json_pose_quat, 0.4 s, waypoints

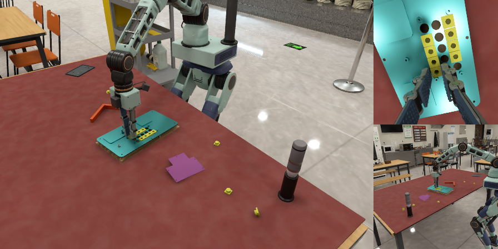R 639 169 46, 0 0 -100, 4 100 0, 22. Base. Camera 1172 901 671, -63 -53 -56, -64 77 -1
{"arm": {"position": [0.639, 0.169, 0.046], "rotation": [0.002, 0.020, 1.000, 0.000], "gripper": 0.022}, "base": [0.000, 0.000, 0.000]}

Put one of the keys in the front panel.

{"arm": {"position": [0.639, 0.169, 0.055], "rotation": [0.001, 0.020, 1.000, 0.000], "gripper": 0.024}}
